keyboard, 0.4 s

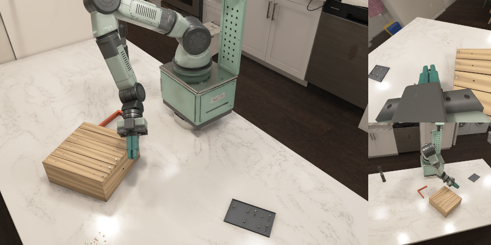R -171 769 797, 6 51 -86, -99 14 1, 6. Camera 913, 0 62 78, 100 0 0

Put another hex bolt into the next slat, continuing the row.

> a33 f1 w44 k11 e3 j7 x6
